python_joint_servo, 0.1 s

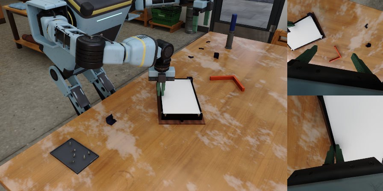R joints 118 20 -100 94 -93 79 -52, 506 -55 45, 0 -1 -100, 81 59 0, 6. L joints 123 42 -67 95 94 -115 54, 525 250 277, 0 -1 -100, 0 100 -1, 110. Torso joints 359. Base. Camera 1005 -856 645, -50 67 -55, 80 59 0
right.servo_j([2.064, 0.342, -1.748, 1.632, -1.624, 1.387, -0.899])
right.gripper.move(0.006)
left.servo_j([2.150, 0.741, -1.165, 1.653, 1.648, -2.003, 0.937])
left.gripper.move(0.110)
torso.move(0.359)
base.move(0.000, 0.000, 0.000)

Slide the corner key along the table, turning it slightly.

right.servo_j([2.060, 0.338, -1.746, 1.727, -1.636, 1.391, -0.722])
right.gripper.move(0.000)
left.servo_j([2.151, 0.742, -1.165, 1.654, 1.649, -2.003, 0.938])
